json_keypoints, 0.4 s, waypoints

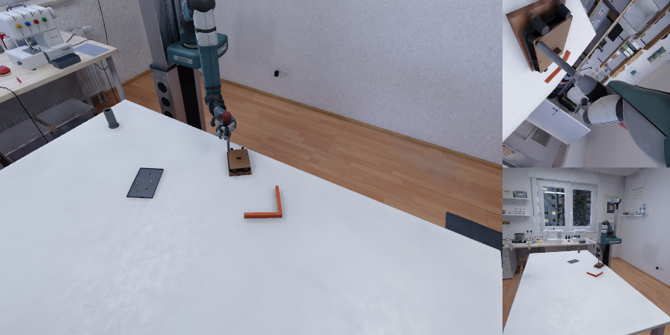R 482 -456 153, 15 -99 -3, 99 15 8, 0, tips 35 64 103, 20 39 66, 5 39 65. Base. Camera 942 -1101 780, -31 63 -71, 89 46 2
{"arm": {"points": [463.1, -337.1, 156.9, 471.8, -457.1, 152.5, 491.5, -454.0, 154.1], "thumb": [34.8, 64.4, 102.6], "index": [20.0, 38.8, 66.1], "middle": [5.4, 39.0, 65.1]}, "base": [0.0, 0.0, 0.000]}

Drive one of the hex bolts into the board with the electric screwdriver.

{"arm": {"points": [462.9, -336.2, 157.5, 471.6, -456.2, 153.7, 491.3, -453.1, 155.0], "thumb": [34.2, 65.6, 102.0], "index": [21.2, 47.4, 57.6], "middle": [5.8, 47.2, 57.8]}, "base": [0.2, 0.0, 0.000]}
